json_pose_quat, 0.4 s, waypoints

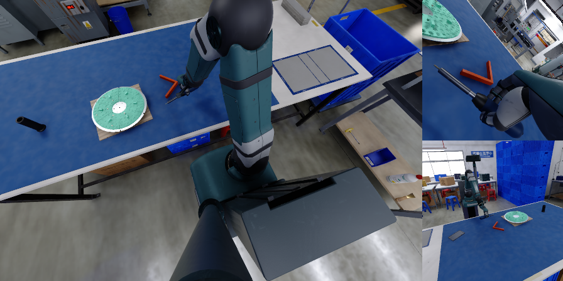R 545 114 90, 7 -2 -100, 97 24 7, 24, tips 16 29 124, 22 67 125, 5 68 125. Base. Camera -7 155 716, 34 -12 -93, -33 -95 0
{"arm": {"position": [0.545, 0.114, 0.090], "rotation": [0.035, 0.615, 0.788, 0.016], "gripper": 0.024, "thumb": [0.016, 0.029, 0.124], "index": [0.022, 0.067, 0.125], "middle": [0.005, 0.068, 0.125]}, "base": [0.000, 0.000, 0.000]}

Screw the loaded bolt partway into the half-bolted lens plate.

{"arm": {"position": [0.553, 0.179, 0.121], "rotation": [0.156, 0.463, 0.872, 0.021], "gripper": 0.010, "thumb": [0.018, 0.053, 0.115], "index": [0.020, 0.051, 0.120], "middle": [0.004, 0.061, 0.122]}}
